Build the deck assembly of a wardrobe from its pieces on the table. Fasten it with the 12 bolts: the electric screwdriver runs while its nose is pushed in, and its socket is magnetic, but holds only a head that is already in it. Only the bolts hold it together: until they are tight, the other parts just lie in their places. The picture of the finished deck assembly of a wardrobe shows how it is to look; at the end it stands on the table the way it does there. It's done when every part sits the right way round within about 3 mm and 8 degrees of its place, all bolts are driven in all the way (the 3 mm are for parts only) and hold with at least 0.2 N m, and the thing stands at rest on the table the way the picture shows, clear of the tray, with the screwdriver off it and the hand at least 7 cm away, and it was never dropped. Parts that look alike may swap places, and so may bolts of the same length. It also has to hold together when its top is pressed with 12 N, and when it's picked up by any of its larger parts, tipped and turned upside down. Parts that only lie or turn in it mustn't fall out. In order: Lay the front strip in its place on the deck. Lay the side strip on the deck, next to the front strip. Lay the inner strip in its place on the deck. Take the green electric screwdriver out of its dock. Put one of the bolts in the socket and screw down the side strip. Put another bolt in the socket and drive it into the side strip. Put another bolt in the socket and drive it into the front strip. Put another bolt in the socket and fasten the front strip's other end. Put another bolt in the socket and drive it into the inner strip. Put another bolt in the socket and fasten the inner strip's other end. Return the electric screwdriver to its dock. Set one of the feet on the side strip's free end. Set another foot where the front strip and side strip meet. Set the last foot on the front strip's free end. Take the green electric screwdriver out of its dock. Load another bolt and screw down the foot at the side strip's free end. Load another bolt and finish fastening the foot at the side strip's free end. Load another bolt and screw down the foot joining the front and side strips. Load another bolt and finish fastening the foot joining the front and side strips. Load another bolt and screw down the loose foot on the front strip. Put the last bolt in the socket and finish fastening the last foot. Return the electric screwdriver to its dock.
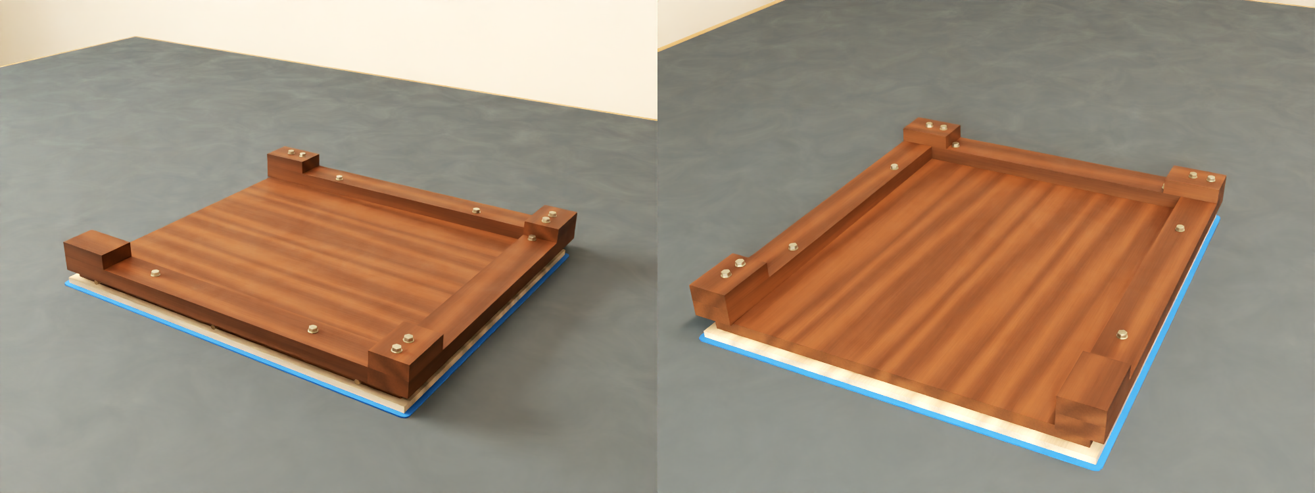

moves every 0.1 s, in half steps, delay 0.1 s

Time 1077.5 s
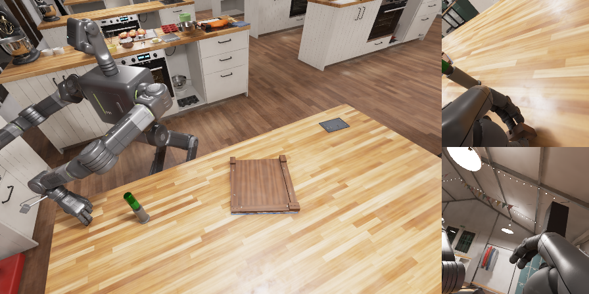C543 R270646378581540457521412457048t515515624i524578625m506579625r490540565l478539559e247646479 L336707362500600500409500541016t516468625i524436625m506439625r490460566l479461560e385629377

Lt499495500i500504500m500505500
Lt500495500i500504500m500505500
Lt500500499i500505500m500500499
Lt500495499i500501500m500502499
Lt501489497i499503499m499505498r500500499l500500498
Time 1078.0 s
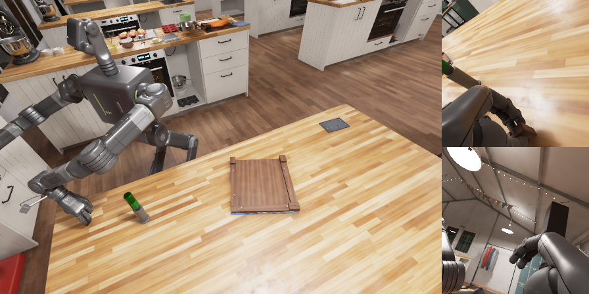C543 R270646378581540457521412457048t515515624i524578625m506579625r490540565l478539559e247646479 L336707362500600500409500541010t515466625i524441626m507442625r490460566l479461560e385629377

Lt502483495i499505498m499508497r500500497
Lt502483494i499506497l501500497
Lt502482494i499508497m500509496r500500497l501499497
Lr500500497
Ll500500498
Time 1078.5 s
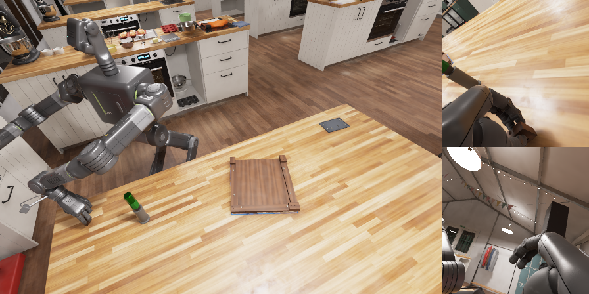C543 R270646378581540457521412457048t515515624i524578625m506579625r490540565l478539559e247646479 L336707362500600500409500541007t515464625i524441625m507442626r490460562l479460556e385629377

Lr500500497l500500498
Li498507498l500500498
Lr500499497l500499498
Ll500499498
Lr500499498l500499498
hold
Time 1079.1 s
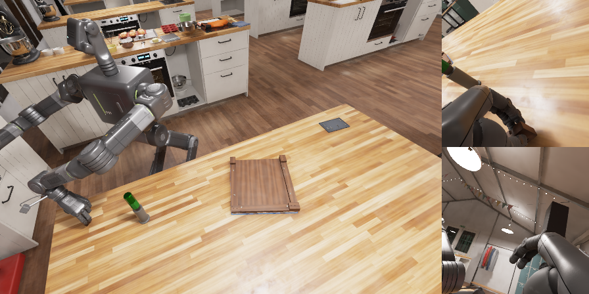C543 R270646378581540457521412457048t515515624i524578625m506579625r490540565l478539559e247646479 L336707362500600500409500541007t515463625i523441625m507442626r490459558l479459552e385629377

Lr499499499l500499499
Lr499499499
hold
Lr500499499
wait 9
Lm498510496
hold
hold
Lt501483494m500509496
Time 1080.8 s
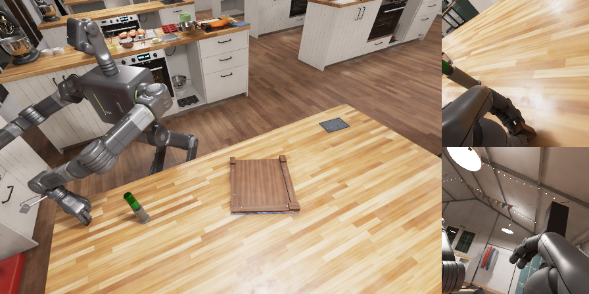C543 R270646378581540457521412457048t515515624i524578625m506579625r490540565l478539559e247646479 L336707362500600500409500541007t515463625i523440625m505443626r490457556l478458551e385629377

hold
hold
hold
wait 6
R503498497501506498500 L504492502
R504500495502512496500 L504484502e503500497
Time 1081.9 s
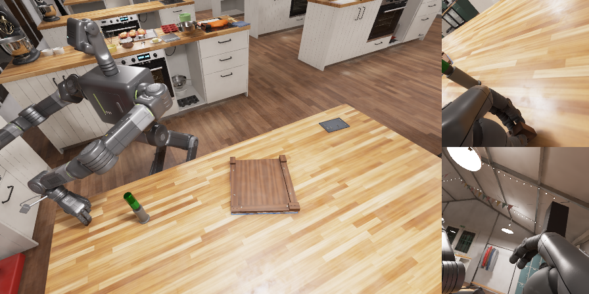C543 R270646378581540457521412457048t515515624i524578625m506579625r490540565l478539559e247646479 L336707362500600500409500541007t515463625i523440625m506443626r490457556l478458551e385629377

R507502490502520490500 L503462503e510502493
R508504486502528486500 L502442505e516504490
R508506482503534484500 L497426503501502503500e518494489
R508504482503538484500 L490422502500502509500
R507502479503540484500 L476432500502502519500
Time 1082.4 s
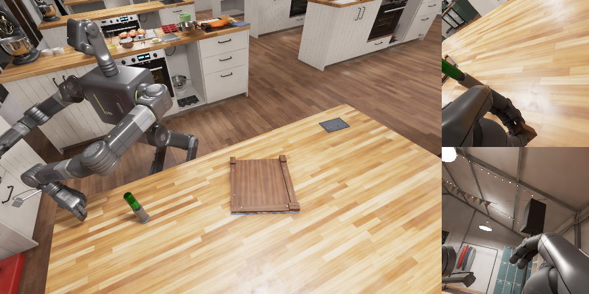C543 R271647373574534442503412453048t515515624i524578625m506579625r490540565l478539559e247649485 L336695363499600500409499542007t515463625i523440625m506443626r490457556l478458551e388628375

R509506480504540482500 L462450500504504526500
R509508480506538483500 L450466499505506533500t500483494
R508506482507536485500 L443474500505506537500e507476494
R506504487512532492500 L441476499504506539500
R504504495519528498500 L441476499504506539500
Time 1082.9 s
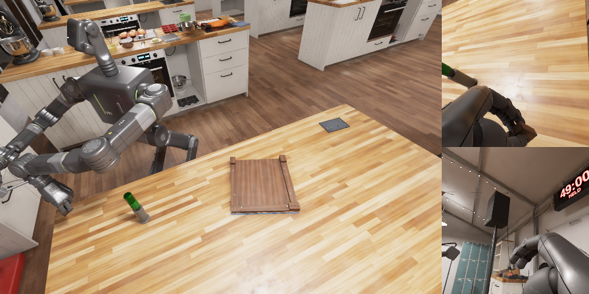C543 R272648368556528422477415452048t515515624i524578625m506579625r490540565l478539559e251657492 L324685363475597504414476545007t515463625i523441625m506443626r490457556l478458551e391623373

R505502504529522504500 L440476501505508542500
R505502509536516508500 L440476501505506542500i500507498
R502500510537514510500 L442478502506506540500
R502504510539514511500 L440482501504506539500
R502504510538514513500 L441482499504506539500i499506498m499510495
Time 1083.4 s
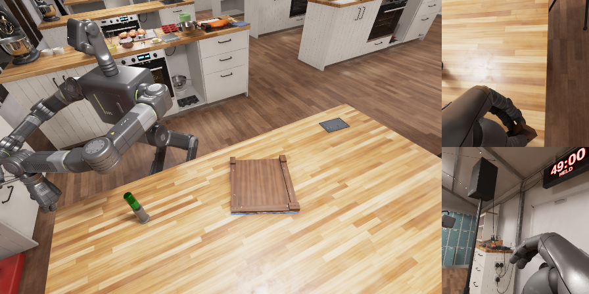C543 R271651368542550424471428437048t515515624i524578625m506579625r490540565l478539559e248649496 L308679363446583510429448547007t515463625i524441626m506442626r490457556l478458551e394622372

R499504511538514513500 L441482499503506541500t501483494
R499504513539514511500 L444480498505506542500
R499504513539514511500 L443480500505508542500
R500504513539514511500 L441478499503506541500
R504506511535512510500 L439480503504506539500
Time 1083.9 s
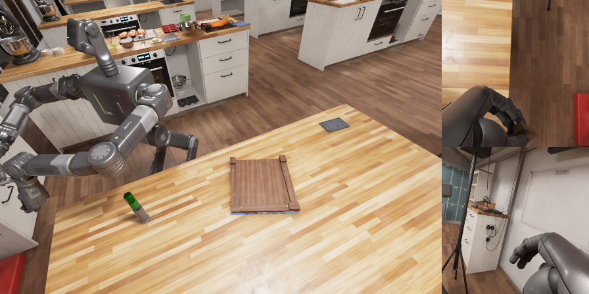C543 R270653371528575440468449420048t515515624i524578625m506579625r490540565l478539559e242630495 L293675363422561516453426548007t515463625i524441626m506443626r490457556l478458551e396627371

R505504509527508508500 L442482502505506537500
R504500506519506507500 L446484502504506535500
R503498503 L459488499503504528500
L473492501502502521500
L488496501
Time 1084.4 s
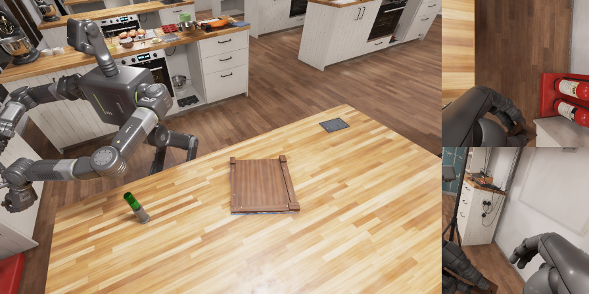C543 R270655373521586453465462415048t515515624i524578625m506579625r490540565l478539559e241627491 L279670363410537522476415547007t515463625i524441626m506443626r490457556l478458551e394633373

R504496502500500500500
hold
hold
R502498501
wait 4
Li498507498
hold
hold
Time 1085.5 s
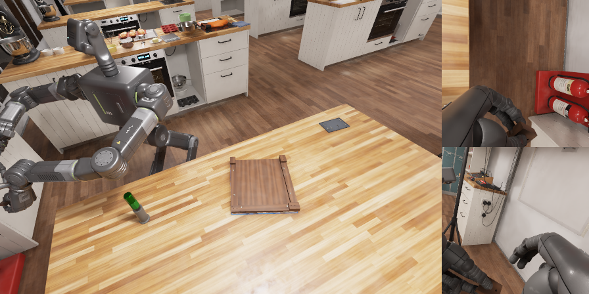C543 R270655373521586453465462414048t515515624i524578625m506579625r490540565l478539559e241627491 L278670363409535522478414547007t515463625i524441626m506443626r490457556l478458551e394634374

Li499507497
hold
hold
hold
hold
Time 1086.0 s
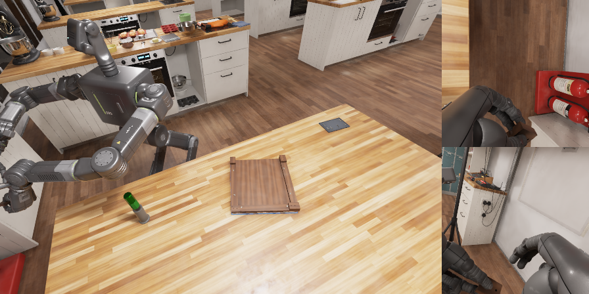C543 R270655373521586453465462414048t515515624i524578625m506579625r490540565l478539559e241627491 L278670363409535522478414547007t515463625i524441625m506443626r490457556l478458551e394634374

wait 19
R506500496502498501500
R511508490505498503500
R515520481508496502500
R516534474513494501500
R513544471513494501500
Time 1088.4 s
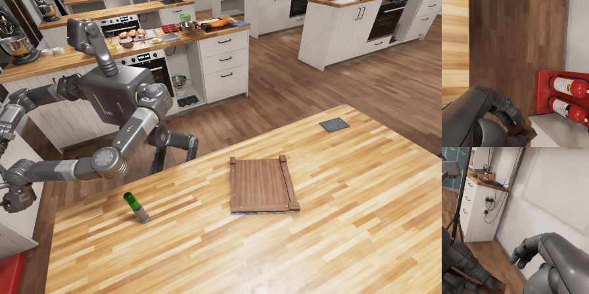C543 R272658371521588457467465412048t515515624i524578625m506579625r490540565l478539559e241629488 L278670363409535522478414547007t515463625i524441625m506443626r490457556l478458551e394634374

R512546475510496502500
R511542481505498503500 L502496501
R511534485
R509524489
R507514494
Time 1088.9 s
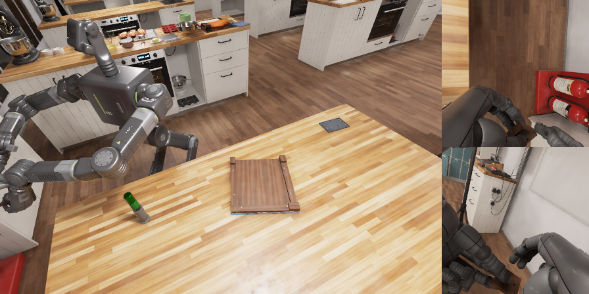C543 R274668365521590463470470410048t515515624i524578625m506579625r490540565l478539559e242634480 L278670363409535522478414547007t515463625i524441625m506443626r490457556l478458551e394634374

R505508498
hold
hold
R502496501
Rt500506500i500495500m500495500
Rt500511500i500489500m500489500
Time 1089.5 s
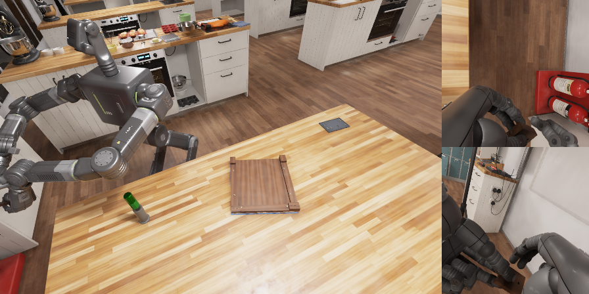C543 R274670365521590463470470410048t515515624i524578625m506579625r490540565l478539559e243635479 L278670363409535522478414547007t515463625i524441625m506443626r490457556l478458551e394634374

Rt500511500i500488500m500489500
Rt500510500i500488500m500489500
Rt500509500m500490500
Rt500498500i500499500m500501500
Rt500504499i499498499m500499499 Lt502483494
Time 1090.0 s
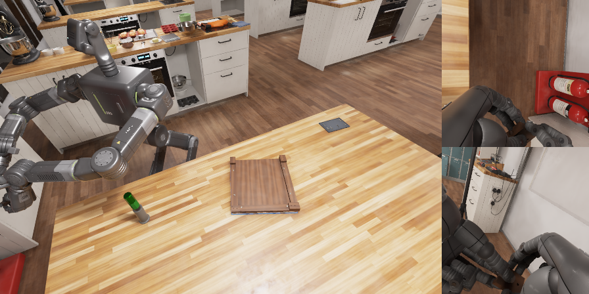C543 R274670365521590463470470410025t515525625i524566626m507566626r490540565l478539559e243635479 L278670363409535522478414547007t515463625i524441625m506443626r490457556l478458551e394634374

Rt501511497i499495498m499497497r500500497l500500497
Rt501515496i499493498m499493497l501500497
Ri499493498
Rt501514496i499491498m500492498r500500497l501501498
Rl500501498
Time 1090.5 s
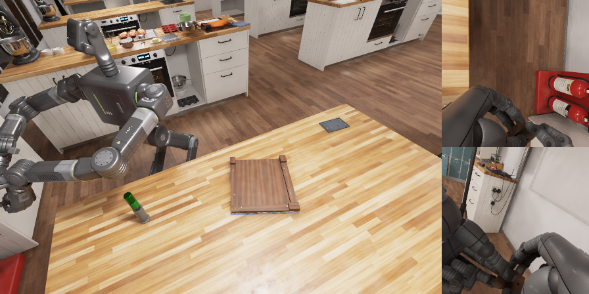C543 R274670365521590463470470410024t515527624i524566625m506566625r491540563l479539556e243635479 L278670363409535522479414547007t515464625i524441625m506443626r490457556l478458551e394634374

Rr500500497l500500498
Rr500500497l500500498
Rl500501498
Rr499501498l500501498
Rr499501498l500501498
hold
Rr500501499
hold
Rr500502499 Lt501483494
hold
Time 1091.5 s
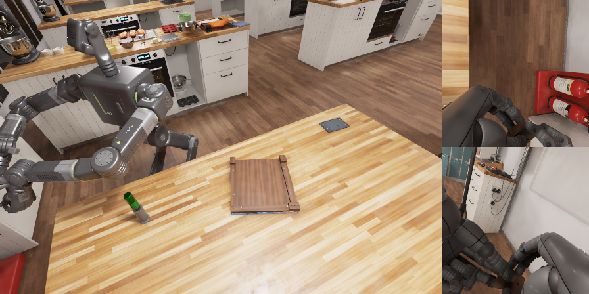C543 R274670365521590463470470410024t515527624i524566626m506566625r490542556l478541551e243635479 L278670363409535522478414547007t515464625i524441625m506443626r490457556l478458551e394634374

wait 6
Lt501486495i499505498m500508496
Lt500495499i500502500m500503499
Lt500501500i500499500m500499500
Lt500501500i500499500
Lt500501500i500498500m500498500
Lt500502500i500498500m500498500
Lt500506500i500495500m500494500r500500501l500500501
Lt500511499i500490500m500490499r500500503l501502503
Lm500490499r500501504l500501503
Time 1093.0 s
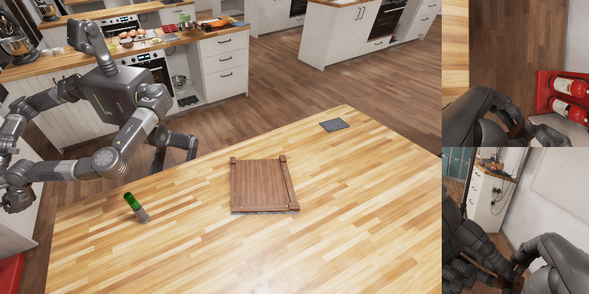C543 R274670365521590463470470410024t515526624i524565626m506566625r490543556l478541551e243635479 L278670363409535522478414547017t515469625i524436625m506438626r490457556l478458551e394634374

Li500495500r500502507l501502505
Lm500498500r500501504l500501503
Lr500499503
Lr500500502l500500502
L506496501500502500500r500501503
L514494498
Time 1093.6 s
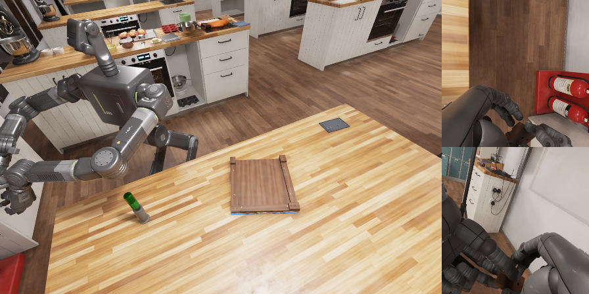C543 R274670365521590463470470410024t515526624i524565626m506566625r490543556l478541551e243635479 L278670363409535522478414547032t515477624i524429625m506430625r490459564l478461557e394634374

L529488494l500500502
L546480490
L566474486
L578470483
L570472486
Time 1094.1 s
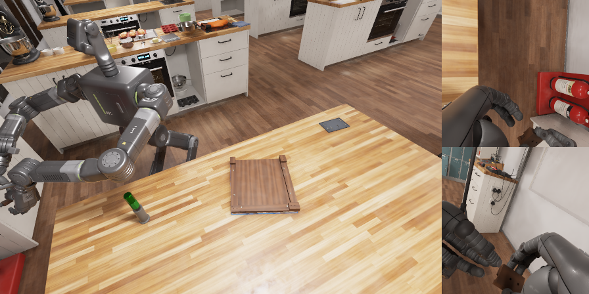C543 R274670365521590463470470410024t515526624i524565626m506566625r490543556l478541551e243635479 L288667361409535522479414547032t515477624i524429625m506430625r490460566l478461560e402633371

L553478491
L530488496
hold
hold
hold
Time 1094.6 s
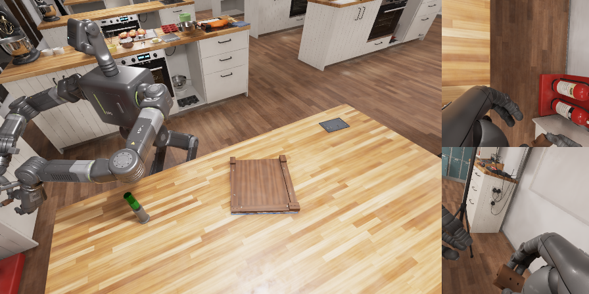C543 R274670365521590463470470410024t515526624i524565626m506566625r490543556l478541551e243635479 L296663359409535522479414547032t515477624i524429625m506430625r490460566l478460560e412632368

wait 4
R502490501 L502486501
R502478501 L502472501
R502458501 L502450501
R504440502 L501432503
R502426501e494470493 L499430502
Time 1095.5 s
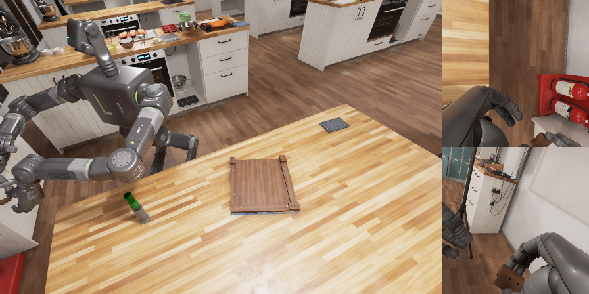C543 R274667365521590463470470410024t515526624i524565626m506566625r490543556l478541551e243634479 L296659359409535522479414547032t515477624i524429625m506430625r490460566l478460560e412630367

R502422501 L499444502
R501432503 L500466500
R504450502
R504472502
hold
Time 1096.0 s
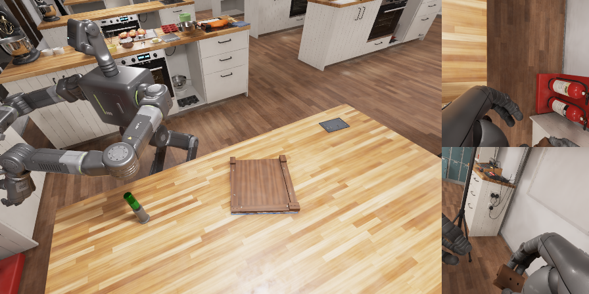C543 R274651365521590463469470410024t515526624i524565626m506566625r490543556l478541551e241628477 L296648359409535522479414547032t515477624i524429625m506430625r490460566l478460560e411624367

hold
hold
hold
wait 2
B496505505
B490514514
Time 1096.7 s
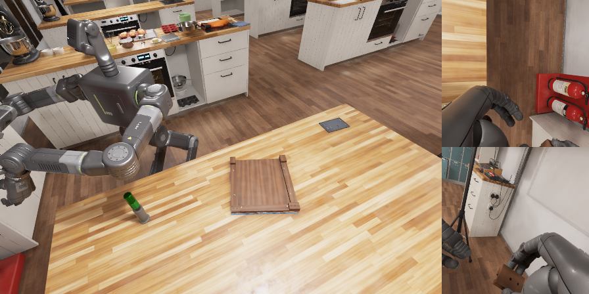C543 R274650365521590463470470410024t515526624i524565626m506566625r490543556l478541551e241628477 L296648359409535522479414547032t515477624i524429625m506430625r490460566l478460560e411624367

B482525526
B475534535
B468542543
B463548549
B460552553
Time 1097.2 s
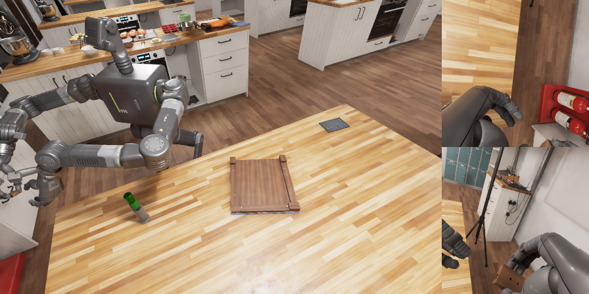C543 R306650359526590465480470407024t515526624i524565626m506566625r490543556l478541551e258628469 L329648356407535512474414544032t515477624i524429625m506430625r490460566l478460560e438624375

B459553555
B459553555
B461550552
B465545547
B470538540
